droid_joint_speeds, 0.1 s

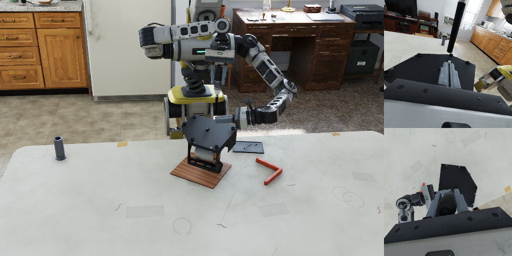R joints 116 12 -86 84 -84 102 -90, 465 -17 417, 31 -10 -95, -30 -95 0, 30. L joints 55 29 -58 76 -46 71 -82, 455 -3 239, -29 -94 -20, -95 30 0, 2. Torso joints 423. Base. Camera 1886 -377 1037, -85 16 -49, 17 99 3

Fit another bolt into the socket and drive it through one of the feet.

[0.00, 0.00, 0.00, 0.00, 0.00, 0.00, 0.00, 1.00, 0.10, -0.01, 0.02, 0.01, 0.01, 0.02, 0.11, 0.96, 0.000, 0.000, 0.000, 0.00]
